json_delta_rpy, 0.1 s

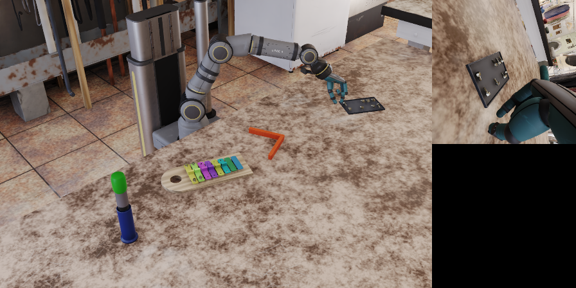R 462 377 62, 36 -15 -92, 43 90 2, 5, tips 13 27 105, 13 51 106, 5 37 62. Base. Camera 1343 -957 967, -63 52 -58, 66 75 -3

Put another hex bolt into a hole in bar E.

{"arm": {"position": {"x": -8.8, "y": 14.8, "z": -1.4}, "rotation": {"roll": -0.4, "pitch": 0.1, "yaw": 1.1}}}
